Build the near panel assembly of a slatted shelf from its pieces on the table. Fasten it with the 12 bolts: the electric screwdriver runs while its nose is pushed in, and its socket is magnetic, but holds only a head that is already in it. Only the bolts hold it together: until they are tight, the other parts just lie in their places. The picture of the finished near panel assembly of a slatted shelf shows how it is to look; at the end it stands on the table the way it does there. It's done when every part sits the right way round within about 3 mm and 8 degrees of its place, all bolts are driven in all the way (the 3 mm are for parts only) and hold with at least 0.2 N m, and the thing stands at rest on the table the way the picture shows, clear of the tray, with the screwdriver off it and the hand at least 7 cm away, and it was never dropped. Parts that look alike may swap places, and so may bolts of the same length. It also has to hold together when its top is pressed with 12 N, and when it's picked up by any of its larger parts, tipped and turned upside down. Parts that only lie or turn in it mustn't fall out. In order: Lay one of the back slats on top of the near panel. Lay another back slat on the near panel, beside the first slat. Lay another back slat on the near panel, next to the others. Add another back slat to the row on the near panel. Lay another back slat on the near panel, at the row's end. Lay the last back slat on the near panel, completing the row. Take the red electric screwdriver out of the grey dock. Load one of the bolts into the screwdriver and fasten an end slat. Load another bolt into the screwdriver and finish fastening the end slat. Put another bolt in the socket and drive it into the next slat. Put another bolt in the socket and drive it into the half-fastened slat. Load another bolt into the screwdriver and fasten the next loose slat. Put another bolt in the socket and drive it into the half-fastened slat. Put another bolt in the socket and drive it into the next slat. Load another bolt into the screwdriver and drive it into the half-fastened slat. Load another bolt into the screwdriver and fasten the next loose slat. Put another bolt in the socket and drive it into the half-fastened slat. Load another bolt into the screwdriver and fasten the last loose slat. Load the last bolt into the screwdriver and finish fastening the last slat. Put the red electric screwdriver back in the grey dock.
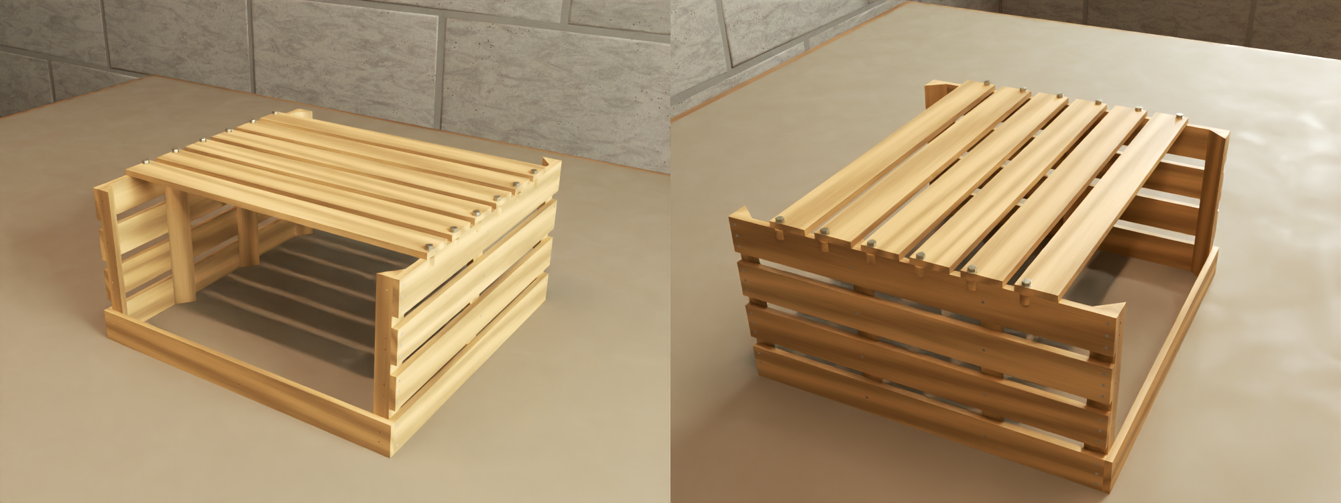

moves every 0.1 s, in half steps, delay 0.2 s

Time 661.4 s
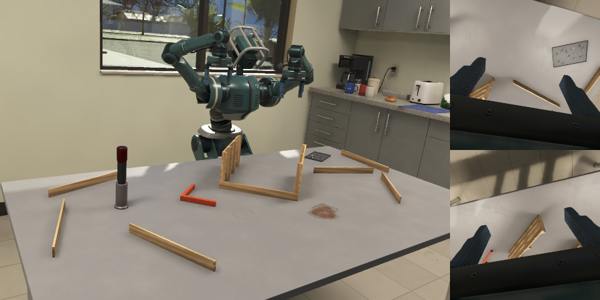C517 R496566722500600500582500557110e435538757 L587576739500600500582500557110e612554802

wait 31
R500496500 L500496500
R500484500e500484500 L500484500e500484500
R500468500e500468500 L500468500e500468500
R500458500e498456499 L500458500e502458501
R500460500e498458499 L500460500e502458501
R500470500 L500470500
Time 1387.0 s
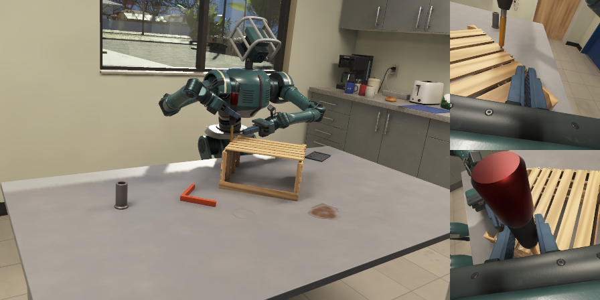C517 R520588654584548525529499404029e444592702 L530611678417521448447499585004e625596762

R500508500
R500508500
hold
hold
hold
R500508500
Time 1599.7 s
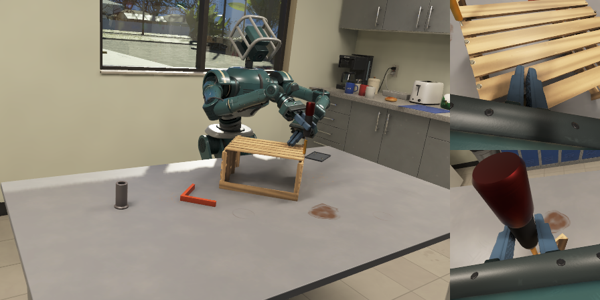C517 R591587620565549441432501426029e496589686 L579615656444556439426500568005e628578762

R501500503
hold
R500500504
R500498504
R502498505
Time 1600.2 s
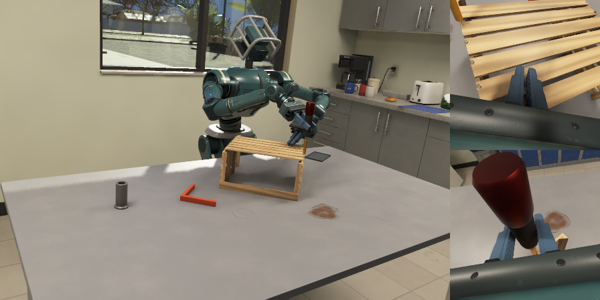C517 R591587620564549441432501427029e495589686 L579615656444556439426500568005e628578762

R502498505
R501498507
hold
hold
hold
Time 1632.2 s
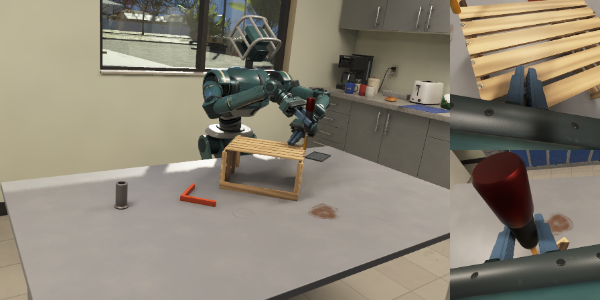C517 R591581622569549447439501421029e495587686 L580612657443556440427499568010e629577762

R508462572500484500500 L539474542504506509500
R512470578500482500500 L549482554506508510500
R512476582500482500500 L554490566504510509500
R512478587500482500500 L554496575505510507500
R511482593500484500500 L553502581507504504500
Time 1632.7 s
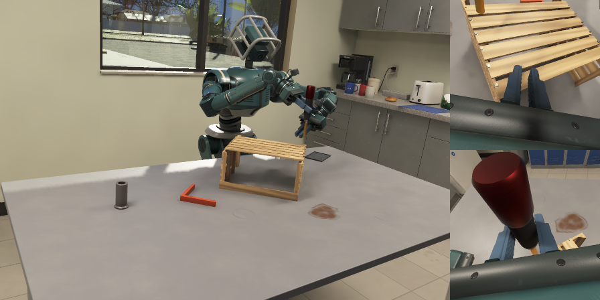C517 R593572641576548457451500413029e491585685 L591606669436554446432491572011e641577773

R511488598500484500500 L551508584510498498500
R512494596500484500500 L549516581514492494500
R513498594500484500500 L545518575519484489500
R513502594500482500500 L550522575524476483500e531444567
R509506597500482500500 L553524581526470480500
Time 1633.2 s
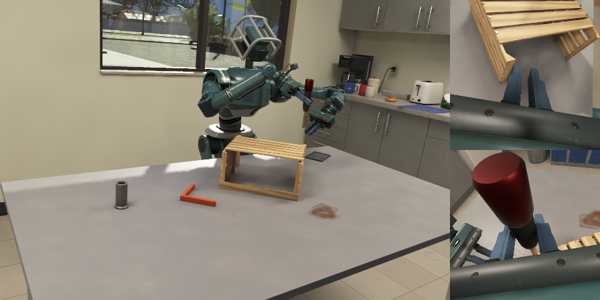C517 R596569666582548469464500407029e490586685 L605609691440561449428486568011e655574792

R507510596500482500500 L554530588528466481500
R507512591500484500500 L551536593529464479500
R508520585499484502500 L550538595531464480500
R508526581499482502500 L547538593530464481500
R509530574500482500500 L541538591529462483500
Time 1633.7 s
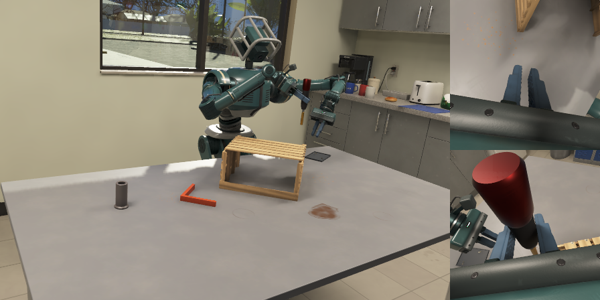C517 R598572691586548482480499402029e492589686 L618617714469582452408487538011e659560810

R508532567500484500500 L536534588528462485500e501472538
R505528547500488500500 L532534586527460487500
R503518529500492500500 L528538586526458489500
R503512513500496500500 L523542588527456491500
R502504505 L521542587526452493500e505518525
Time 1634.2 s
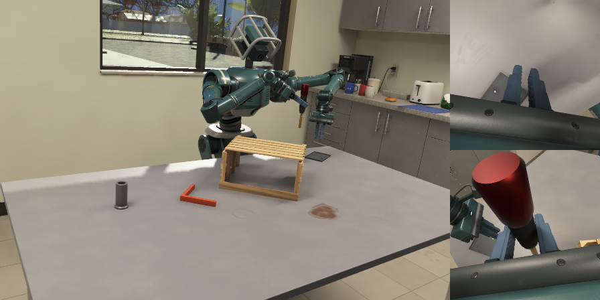C517 R600580706587549492492499400029e493593687 L628626738495594468400495500011e660554822

L522542590525448495500
L521544591525444499500e508536538
R500498500 L515540589521442504500
L509536583517442506500
R500498500 L504530572513448509500e501534547
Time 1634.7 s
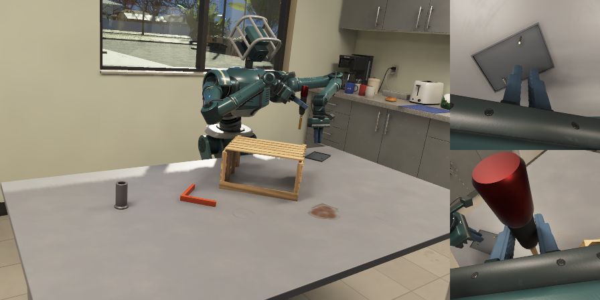C517 R600581706587549493493499400029e494594687 L633638762507599490412501452011e661561831

L500526556511454510500
L500518536507468508500
L498508517503482504500
L497502505502492501500
hold
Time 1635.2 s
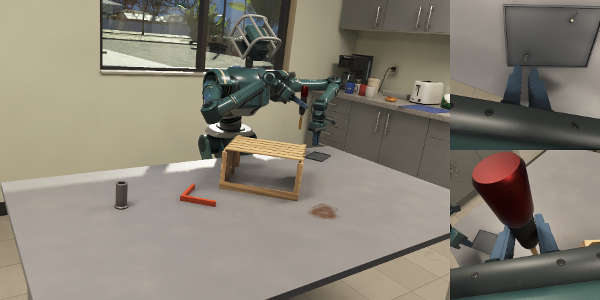C517 R600581706587549493493499400029e493594687 L633643775502600499435501424011e661567841

hold
hold
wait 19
L500500500499500502497
L500504500505500507500
L500510500512500513500
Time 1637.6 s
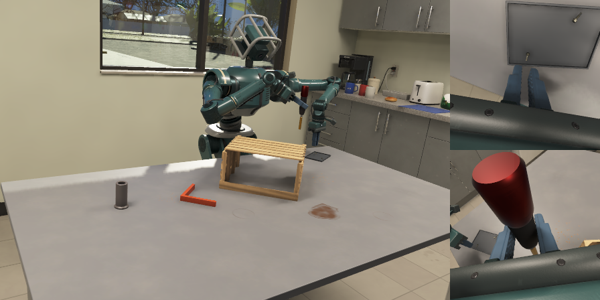C517 R600581706587549493493499400029e493594687 L633643775502600500435501424011e661567841

L500518500521500524500
L499522502531500536500
L500520500535500541500
L499518497534500540500
L499520497524500528500
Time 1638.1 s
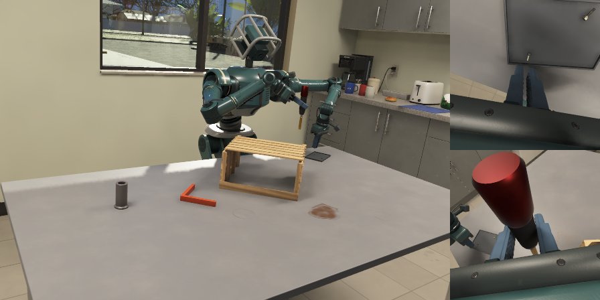C517 R600581706587549493492499400029e493594687 L633647775480596518435501424007e662569831

L498522499512500515500
L498516499
L500510500
L502508501500500500500
L500506500
